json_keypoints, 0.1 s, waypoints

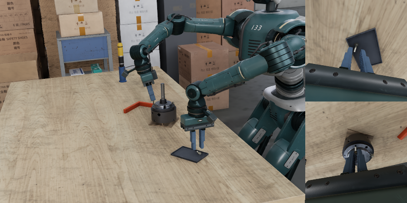R 526 -89 121, -22 2 -98, -11 -99 0, 7. L 449 262 35, 0 0 -100, 100 6 0, 20. Base. Camera 886 1498 660, -21 -92 -32, -97 24 -6
{"right": {"points": [552.9, -92.0, 237.8, 527.9, -75.8, 120.7, 525.0, -102.8, 120.8]}, "left": {"points": [448.8, 262.6, 154.7, 469.1, 263.3, 34.8, 429.6, 260.8, 34.6]}, "base": [0.0, 0.0, 0.000]}

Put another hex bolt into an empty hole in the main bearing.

{"right": {"points": [553.1, -92.6, 231.3, 528.3, -79.7, 114.2, 526.3, -99.7, 114.1]}, "left": {"points": [449.5, 262.8, 155.0, 469.5, 263.1, 35.1, 429.9, 261.0, 35.0]}, "base": [0.0, -0.1, 0.000]}
